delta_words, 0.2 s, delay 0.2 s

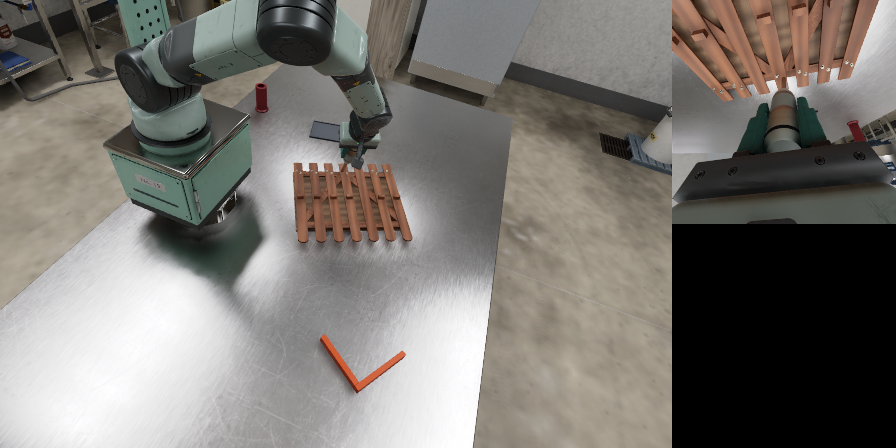R 118 624 803, -5 89 46, -99 0 -10, 33. Camera 773, 9 75 65, 99 -12 0

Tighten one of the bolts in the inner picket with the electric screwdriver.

R right 18 up 31 away 12 tipnear 5 tipright 1 close 10
